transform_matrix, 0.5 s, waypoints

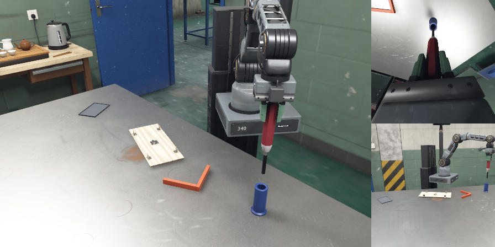R 567 -86 1092, 0 0 -100, 17 99 0, 28. Base. Camera 1313 -375 1477, -88 8 -47, 9 100 -2
matrix: -0.986 0.169 -0.003 0.567 0.169 0.986 -0.004 -0.086 0.002 -0.004 -1.000 1.092; gripper: 0.028
base: 0.000 0.000 0.000

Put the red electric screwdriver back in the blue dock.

matrix: -0.986 0.170 -0.003 0.567 0.170 0.986 -0.004 -0.089 0.002 -0.004 -1.000 1.013; gripper: 0.000
